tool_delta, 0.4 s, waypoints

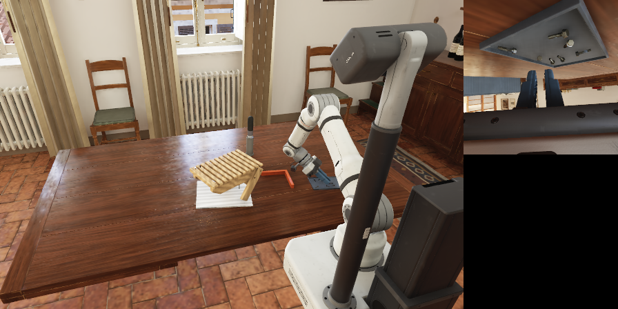R 446 838 1188, 72 57 -38, 46 0 89, 10. Base. Camera 874, 0 50 86, 100 0 0

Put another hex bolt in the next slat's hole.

R518501510500500500500
